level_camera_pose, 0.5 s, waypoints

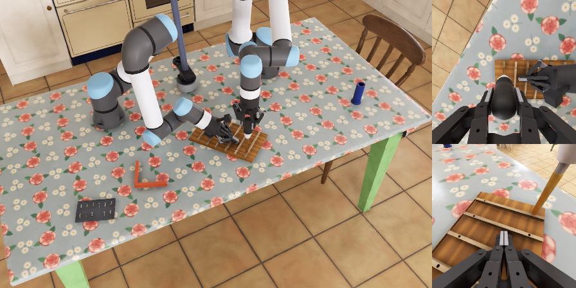R 57 1359 1287, 77 63 -9, -11 -1 -99, 0. L 113 1192 1221, 1 100 -1, -89 1 45, 36. Camera 2151, -1 73 68, 100 1 0
R514840572577563491489499401000 L528798555501600499411501545036

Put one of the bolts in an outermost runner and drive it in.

R514841572577564491489500401000 L528799555500600499411501545026
